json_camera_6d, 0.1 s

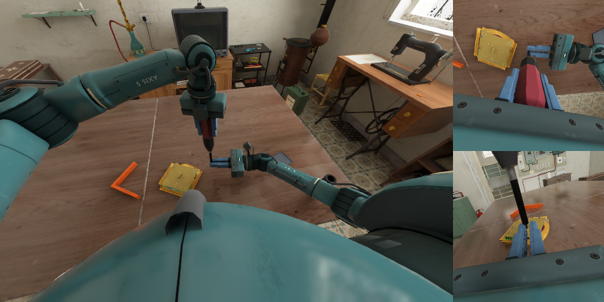R -55 49 610, -100 1 -2, -2 -77 64, 7. L -60 -61 469, -1 63 77, 99 12 -9, 33. Base. Camera 587, 0 -63 -77
{"right": {"position": [-0.055, 0.049, 0.610], "rotation": [0.004, -0.635, -0.772, -0.023, -0.772, 0.635], "gripper": 0.007}, "left": {"position": [-0.060, -0.061, 0.469], "rotation": [0.145, -0.765, 0.628, 0.989, 0.116, -0.088], "gripper": 0.033}, "base": [0.000, 0.000, 0.000]}

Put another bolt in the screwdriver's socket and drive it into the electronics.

{"right": {"position": [-0.055, 0.049, 0.610], "rotation": [0.004, -0.636, -0.771, -0.021, -0.771, 0.636], "gripper": 0.008}, "left": {"position": [-0.063, -0.063, 0.467], "rotation": [0.145, -0.764, 0.629, 0.989, 0.115, -0.088], "gripper": 0.000}, "base": [0.000, 0.000, 0.000]}
